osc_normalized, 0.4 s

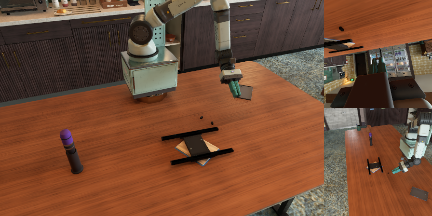R 355 318 902, 85 -12 -52, 12 99 -3, 6. Camera 1099 -329 1505, -76 28 -59, 35 94 -1

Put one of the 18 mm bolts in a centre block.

[0.086, -0.281, -0.226, -0.071, -0.306, -0.337, 1.00]
